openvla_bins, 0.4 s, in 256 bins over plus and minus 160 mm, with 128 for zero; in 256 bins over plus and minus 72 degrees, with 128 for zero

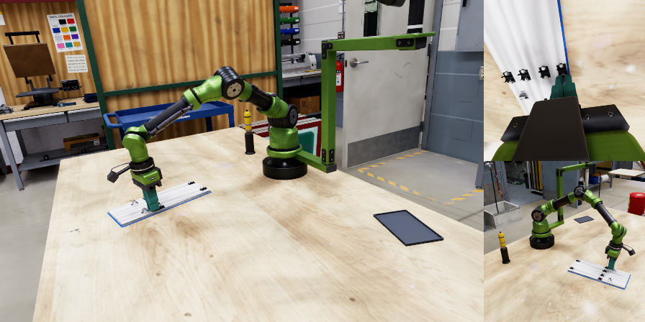R -273 138 1021, 13 91 38, 66 21 -72, 6. Camera 473, -8 -94 -33

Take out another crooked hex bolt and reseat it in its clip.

127 130 129 128 129 128 0
